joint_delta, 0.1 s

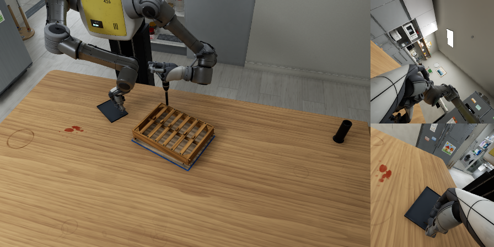R joints 93 -5 -90 75 108 -97 -139, 463 182 803, 11 8 -99, -55 -82 -13, 0, tips 18 41 122, 19 60 124, 6 47 80, -11 43 72. L joints -11 43 35 119 145 -71 31, 388 348 1057, -30 -94 18, -95 28 -14, 0, tips 25 -83 120, 25 -85 101, 5 -35 63, -12 -32 58. Torso joints 661. Base. Camera 1395 764 1816, -66 -18 -73, -25 97 -1

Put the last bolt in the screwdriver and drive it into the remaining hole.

R484491486490480505478500t500500500i500500500m500500500r500500500 L500501501501499500500500t503487489i500507499m500496497r500497496 B500500500
